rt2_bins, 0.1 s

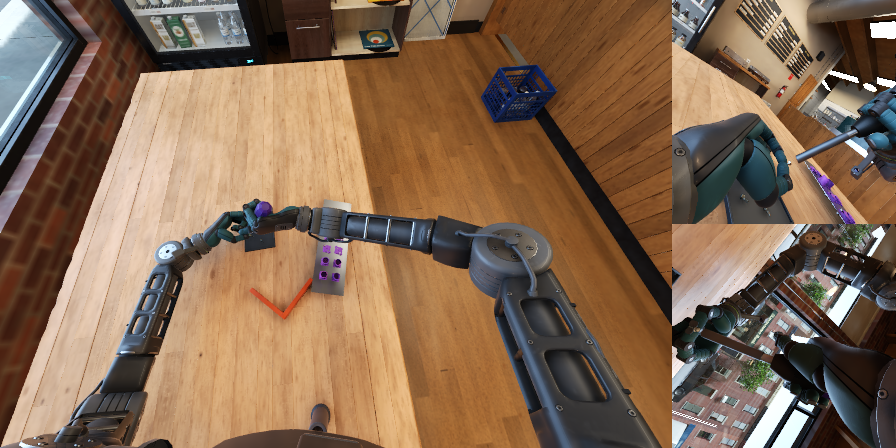R 473 264 217, 55 82 16, -84 52 17, 0, tips 65 96 79, 21 31 74, 5 27 65, -11 32 67. L 464 286 67, 9 -97 -24, -99 -6 -15, 0, tips 17 -40 106, 19 -52 108, 7 -45 63, -10 -43 55. Base. Head 7 66. Camera 220 7 702, 41 5 -91, 12 -99 0

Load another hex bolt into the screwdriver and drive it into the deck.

0 128 129 126 128 128 128 255 128 128 128 128 128 128 128 128 128 128 128 128 128 128 128 125 126 132 255 128 128 128 128 128 128 128 128 128 128 128 128 128 128 128 128 128
